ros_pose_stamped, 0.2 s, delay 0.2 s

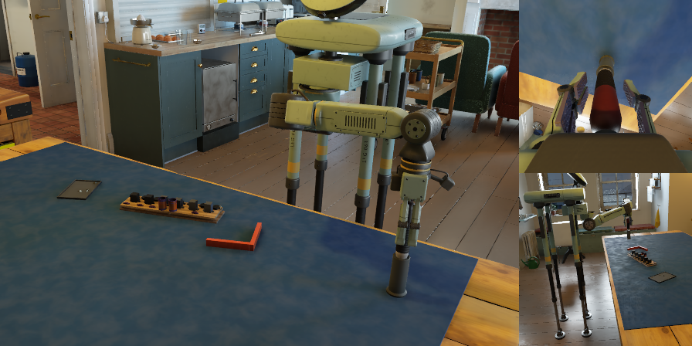R 639 430 161, 5 1 -100, -94 -33 -5, 60. Base. Camera 1696 678 707, -79 -48 -37, -53 85 2
pose: {position: {x: 0.6395, y: 0.4299, z: 0.1612}, orientation: {x: -0.814, y: 0.580, z: -0.015, w: 0.019}}
gripper: {position: 0.0602}
base: {forward: 0.0000, left: 0.0000, turn_left: 0.000}

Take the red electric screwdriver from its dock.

pose: {position: {x: 0.6395, y: 0.4298, z: 0.1615}, orientation: {x: -0.814, y: 0.580, z: -0.015, w: 0.019}}
gripper: {position: 0.0182}
base: {forward: 0.0000, left: -0.0001, turn_left: 0.000}
